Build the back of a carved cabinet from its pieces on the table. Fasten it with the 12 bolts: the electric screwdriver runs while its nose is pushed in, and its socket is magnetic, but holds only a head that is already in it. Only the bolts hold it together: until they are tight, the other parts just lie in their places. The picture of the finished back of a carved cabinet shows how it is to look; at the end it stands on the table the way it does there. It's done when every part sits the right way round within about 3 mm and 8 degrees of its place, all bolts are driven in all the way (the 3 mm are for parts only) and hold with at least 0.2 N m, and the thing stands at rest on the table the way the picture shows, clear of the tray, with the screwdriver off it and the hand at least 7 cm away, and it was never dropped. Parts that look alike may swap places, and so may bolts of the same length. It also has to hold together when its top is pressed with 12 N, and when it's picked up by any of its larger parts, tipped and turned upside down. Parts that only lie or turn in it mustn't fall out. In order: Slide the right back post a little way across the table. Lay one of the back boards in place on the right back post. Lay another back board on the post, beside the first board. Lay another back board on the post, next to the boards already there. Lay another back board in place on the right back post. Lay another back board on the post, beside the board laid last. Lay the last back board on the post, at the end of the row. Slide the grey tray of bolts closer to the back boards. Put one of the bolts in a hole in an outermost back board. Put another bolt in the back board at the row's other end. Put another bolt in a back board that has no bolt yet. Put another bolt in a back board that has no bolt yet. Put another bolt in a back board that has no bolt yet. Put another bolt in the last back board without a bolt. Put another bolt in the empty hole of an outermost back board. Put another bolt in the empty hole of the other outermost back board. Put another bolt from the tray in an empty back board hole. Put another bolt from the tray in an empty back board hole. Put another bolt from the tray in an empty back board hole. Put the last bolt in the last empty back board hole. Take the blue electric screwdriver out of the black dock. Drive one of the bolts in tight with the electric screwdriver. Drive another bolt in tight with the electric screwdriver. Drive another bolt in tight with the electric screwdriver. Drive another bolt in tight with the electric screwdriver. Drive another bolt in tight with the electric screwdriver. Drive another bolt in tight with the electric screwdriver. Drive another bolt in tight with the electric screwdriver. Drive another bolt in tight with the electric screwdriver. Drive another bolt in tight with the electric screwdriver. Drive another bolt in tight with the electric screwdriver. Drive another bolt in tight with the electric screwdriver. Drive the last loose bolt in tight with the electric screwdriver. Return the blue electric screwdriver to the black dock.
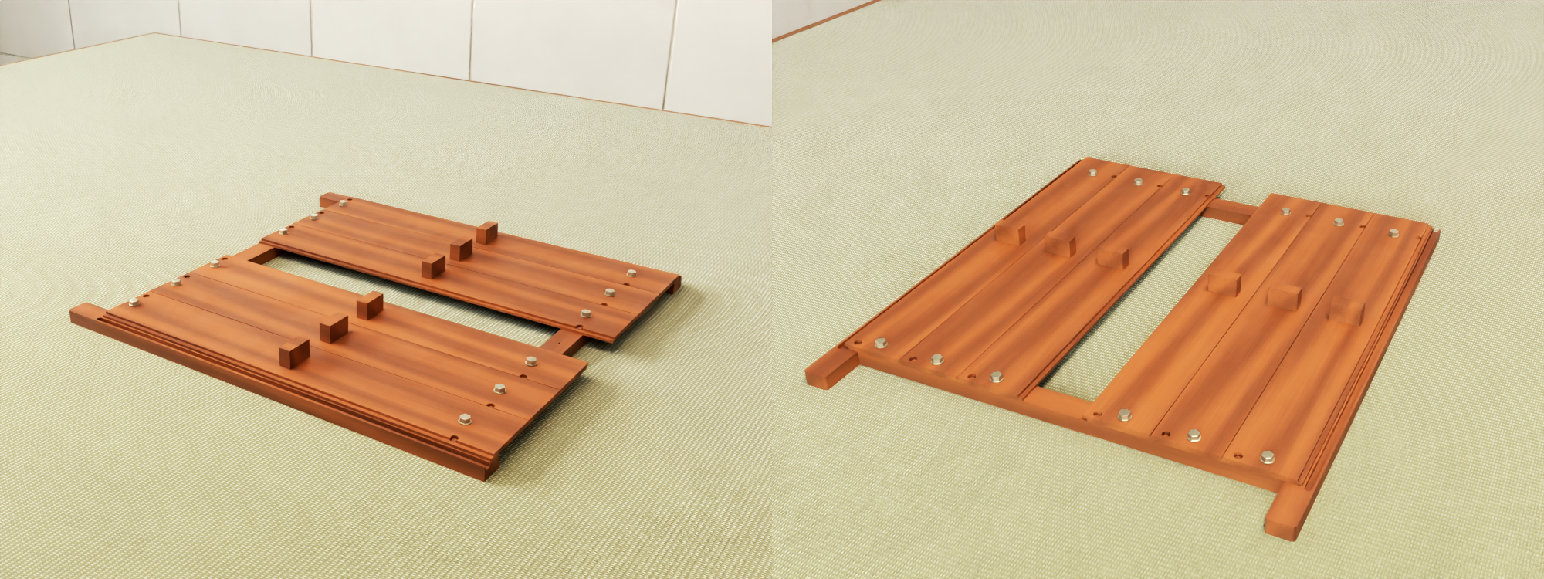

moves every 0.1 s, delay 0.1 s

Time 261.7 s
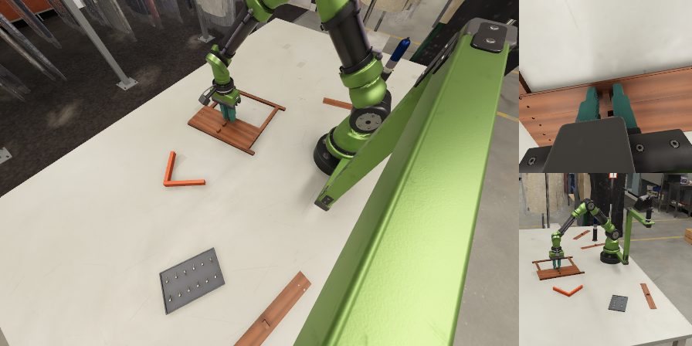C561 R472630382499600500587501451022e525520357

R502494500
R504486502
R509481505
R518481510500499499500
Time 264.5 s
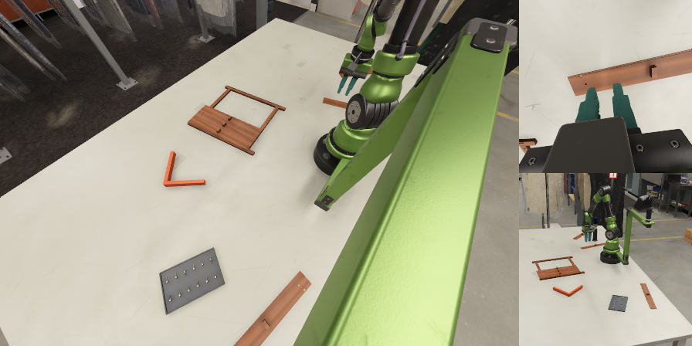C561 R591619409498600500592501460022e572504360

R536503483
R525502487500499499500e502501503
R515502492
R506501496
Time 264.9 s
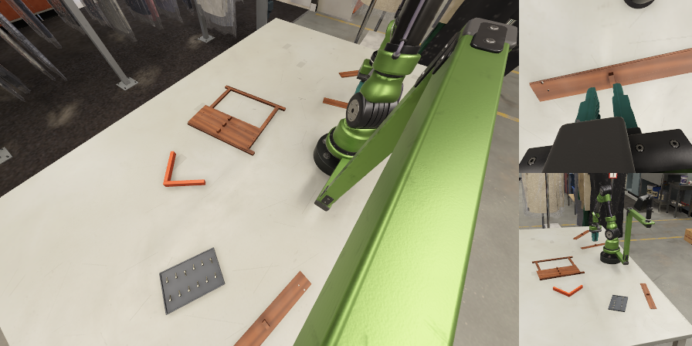C561 R604620402499600500592501462022e576504360

hold
R500500500
hold
hold
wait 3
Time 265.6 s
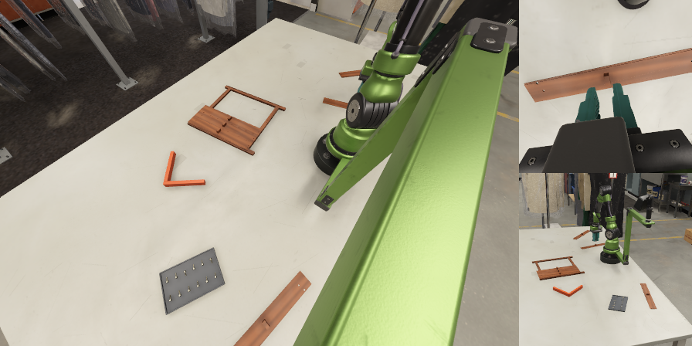C561 R605621402500600500592500462022e575504361

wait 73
R501502500
R502507500500499500500
R502513500
R502519500500498500500e500508521
R502520500
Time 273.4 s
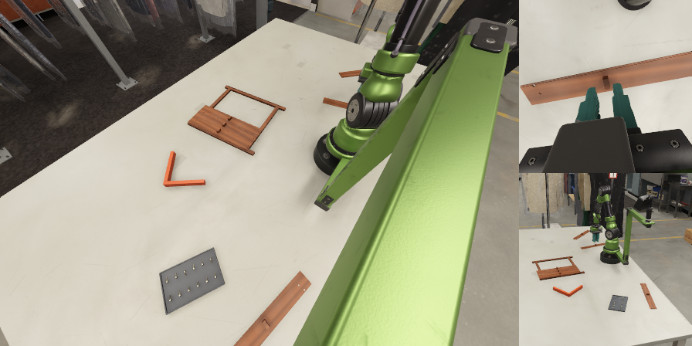C561 R606624402500600500593500462022e576505364

R501517500500499500500e499508519
R501511500
R500507501
Re498502505
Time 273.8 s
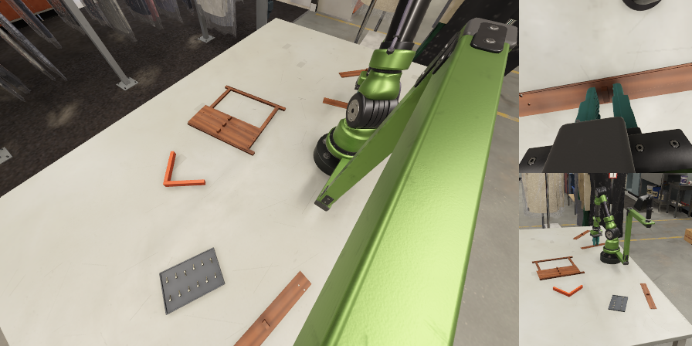C561 R606631402499600500593500464022e576509372

hold
hold
R500500500500499500478
hold
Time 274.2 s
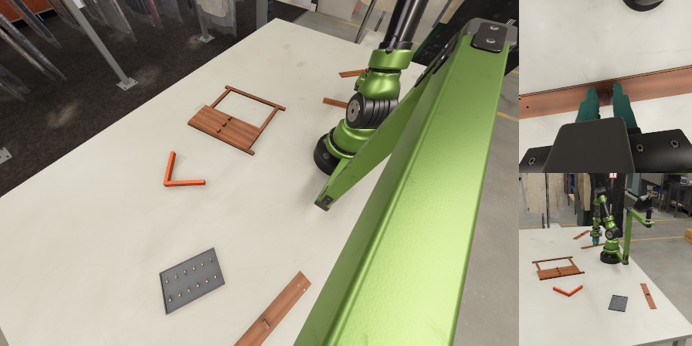C561 R606632402499600500593501464022e575509373

R500500500500500500500
hold
hold
hold
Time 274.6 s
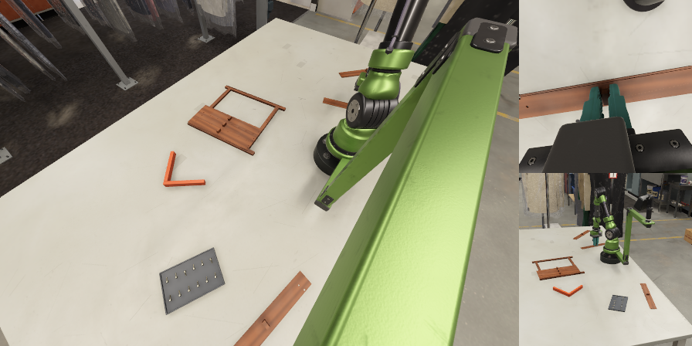C561 R606632402499600500593501464008e575509373

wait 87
R500499500
R500495500
R500489500
R498482501
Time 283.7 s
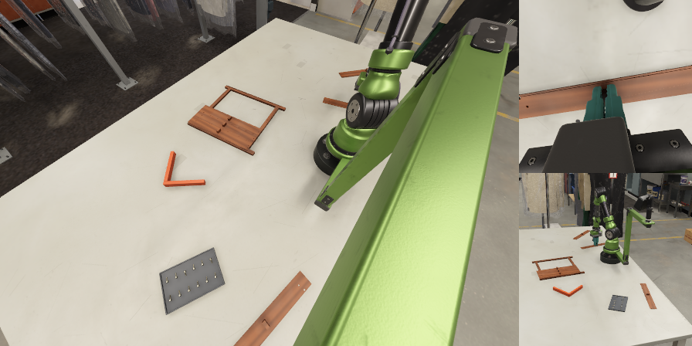C561 R606631402499600500593501464007e575509372

R493478504
R485479509500501500500
R474484514
R463491519500501500500
